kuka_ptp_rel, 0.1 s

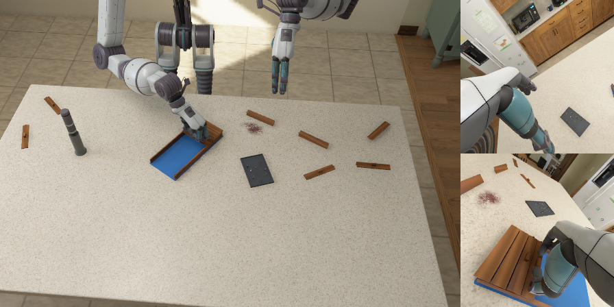R joints 19 15 -45 112 19 -70 -3, 462 113 32, 2 -2 -100, 60 80 -1, 16, tips 24 32 133, 26 84 135, 9 54 92. L joints 21 69 7 130 63 -88 34, 520 417 440, 0 -1 -100, -100 0 0, 119, tips 21 14 152, 30 -130 154, 6 -130 154. Torso joints 560. Base. Camera 1633 339 1376, -63 -4 -77, -8 100 1

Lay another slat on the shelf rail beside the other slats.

R: PTP_REL {A1 0.06, A2 -0.25, A3 0.37, A4 0.69, A5 0.01, A6 -0.96, A7 -0.10}
R: GRIP(17.1)
L: PTP_REL {A1 -0.02, A2 0.01, A3 0.10, A4 0.02, A5 0.03, A6 -0.01, A7 0.00}
